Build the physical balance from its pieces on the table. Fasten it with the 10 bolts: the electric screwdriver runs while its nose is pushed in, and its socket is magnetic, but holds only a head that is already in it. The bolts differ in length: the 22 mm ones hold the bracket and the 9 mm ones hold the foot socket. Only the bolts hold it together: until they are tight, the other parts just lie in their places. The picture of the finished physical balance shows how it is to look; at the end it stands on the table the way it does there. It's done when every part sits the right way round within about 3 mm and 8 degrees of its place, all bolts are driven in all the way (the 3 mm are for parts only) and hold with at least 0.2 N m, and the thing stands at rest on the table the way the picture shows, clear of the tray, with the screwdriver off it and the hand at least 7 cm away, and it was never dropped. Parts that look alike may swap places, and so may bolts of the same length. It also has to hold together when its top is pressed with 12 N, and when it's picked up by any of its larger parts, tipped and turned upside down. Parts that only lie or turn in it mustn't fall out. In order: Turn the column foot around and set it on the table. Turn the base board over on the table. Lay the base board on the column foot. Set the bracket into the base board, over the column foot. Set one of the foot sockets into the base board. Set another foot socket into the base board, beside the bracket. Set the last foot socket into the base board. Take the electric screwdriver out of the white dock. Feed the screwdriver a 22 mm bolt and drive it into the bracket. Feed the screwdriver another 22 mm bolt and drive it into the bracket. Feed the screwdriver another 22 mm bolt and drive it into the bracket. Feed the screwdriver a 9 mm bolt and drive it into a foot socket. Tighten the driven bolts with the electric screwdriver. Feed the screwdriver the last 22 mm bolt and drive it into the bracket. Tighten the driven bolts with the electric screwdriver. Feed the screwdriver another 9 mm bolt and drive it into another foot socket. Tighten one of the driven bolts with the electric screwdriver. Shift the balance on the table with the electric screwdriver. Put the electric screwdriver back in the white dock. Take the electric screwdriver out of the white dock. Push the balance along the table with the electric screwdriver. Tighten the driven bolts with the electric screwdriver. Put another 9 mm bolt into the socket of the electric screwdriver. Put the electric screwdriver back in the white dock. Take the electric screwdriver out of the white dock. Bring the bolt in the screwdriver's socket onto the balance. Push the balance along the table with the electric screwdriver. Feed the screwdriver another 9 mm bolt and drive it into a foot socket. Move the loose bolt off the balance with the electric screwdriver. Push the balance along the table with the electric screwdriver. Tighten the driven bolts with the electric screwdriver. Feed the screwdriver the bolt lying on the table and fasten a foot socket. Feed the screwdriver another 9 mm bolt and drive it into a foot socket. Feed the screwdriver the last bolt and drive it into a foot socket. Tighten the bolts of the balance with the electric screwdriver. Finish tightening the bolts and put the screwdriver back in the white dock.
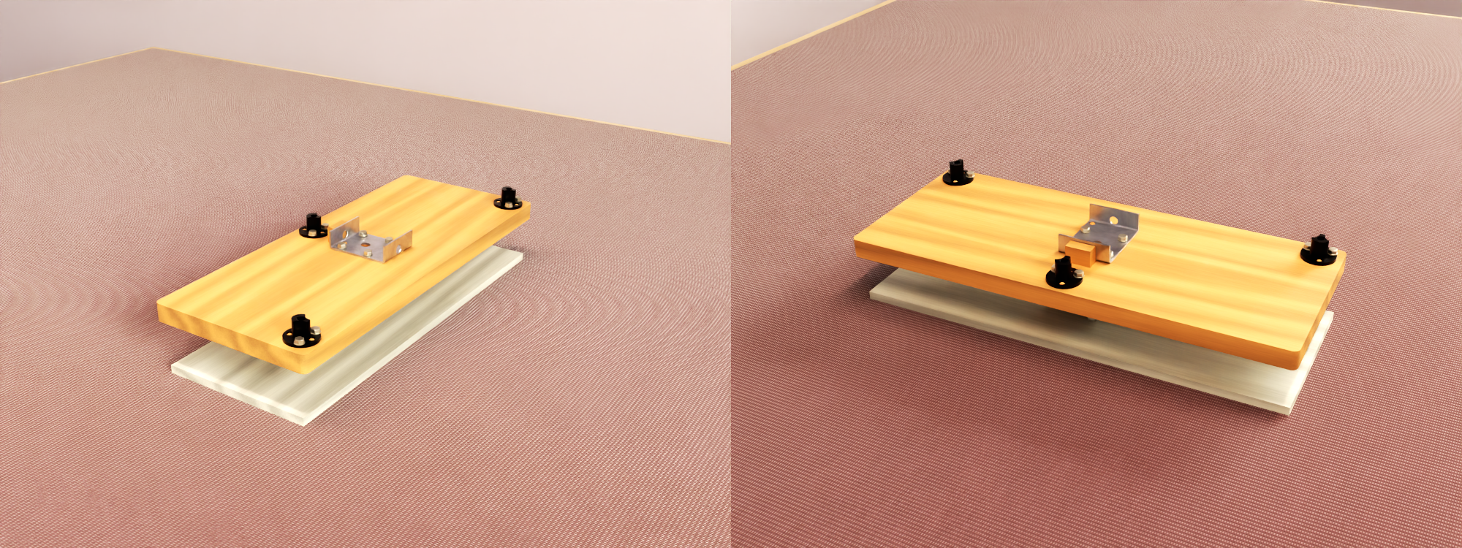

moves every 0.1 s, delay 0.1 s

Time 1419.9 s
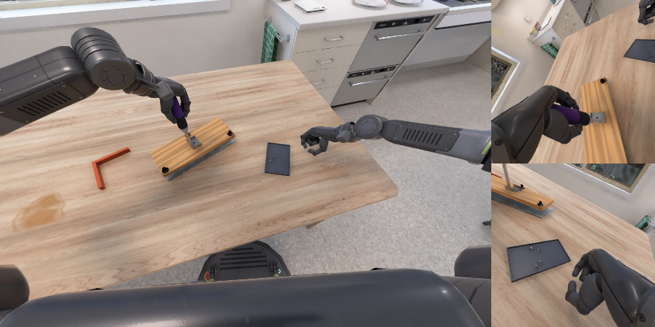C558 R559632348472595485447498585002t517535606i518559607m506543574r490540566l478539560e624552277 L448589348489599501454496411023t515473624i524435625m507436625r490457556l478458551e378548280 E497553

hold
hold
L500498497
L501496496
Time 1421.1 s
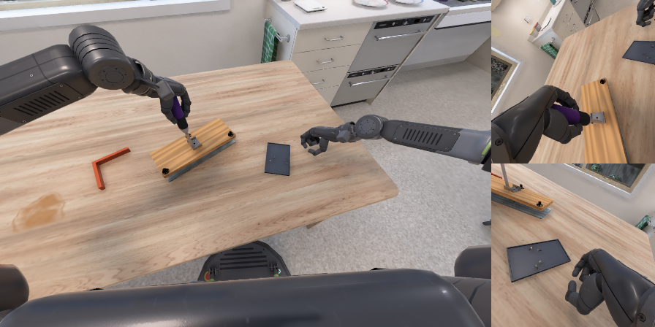C558 R559632348472595485447498585002t517535606i518559607m506543574r490540566l478539560e624552277 L449588347489599501454496411023t515474624i524435625m507436625r490457556l478458551e378548280 E497553

hold
hold
hold
hold
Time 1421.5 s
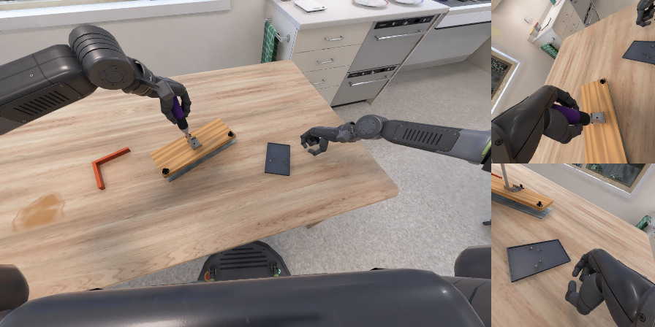C558 R559632347472595485447498585002t517535606i518559607m506543574r490540566l478539560e624552277 L449588347489599501454496411023t515473624i524435625m507436625r490457556l478458551e378548280 E497553

hold
hold
hold
hold
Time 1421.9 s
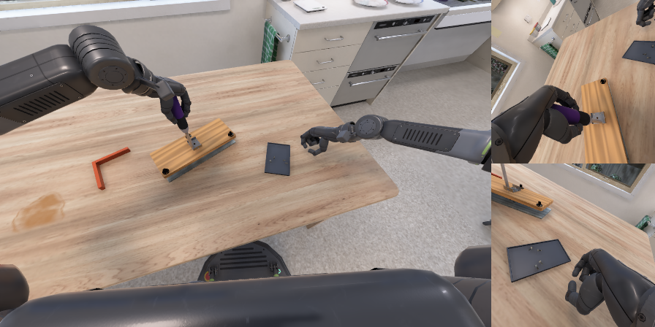C558 R559632347472595485447498585002t517535606i518559607m506543574r490540566l478539560e624552277 L449588347489599501454496411023t515473624i524435625m507436625r490457556l478458551e378548280 E497553

hold
hold
hold
hold
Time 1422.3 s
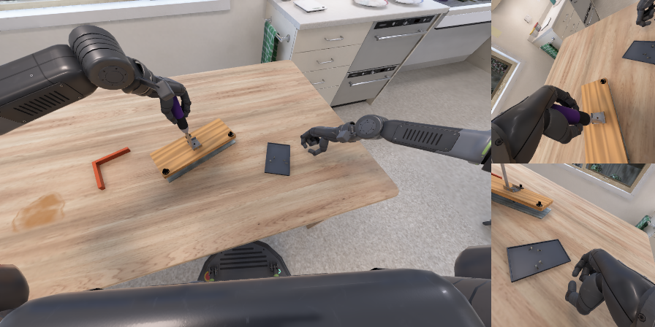C558 R559632347472595485447498585002t517535606i518559607m506543574r490540566l478539560e624552277 L449588347489599501454496411023t515473624i524435625m507436625r490457556l478458551e378548280 E497553

hold
hold
hold
hold
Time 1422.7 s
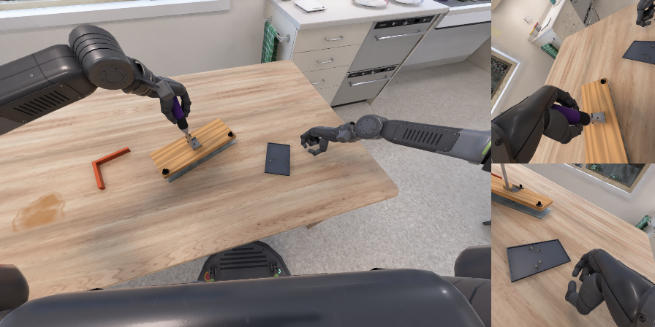C558 R559632347472595485447498585002t517535606i518559607m506543574r490540566l478539560e624552277 L449588347489599501454496411023t515473624i524435625m507436625r490457556l478458551e378548280 E497553

Lm499507497
hold
hold
hold
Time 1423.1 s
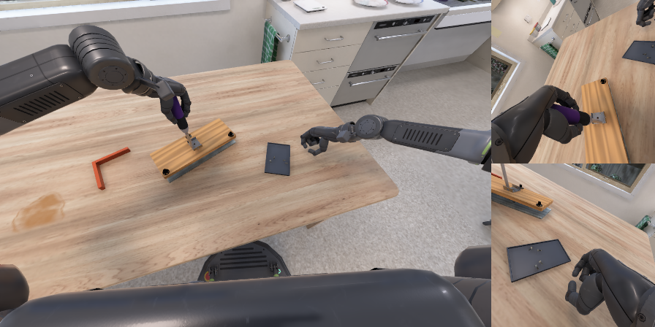C558 R559632347472595485447498585002t517535606i518559607m506543574r490540566l478539560e624552277 L449588347489599501454496411023t515473624i524435625m506436625r490457556l478458551e378548280 E497553

hold
hold
hold
hold
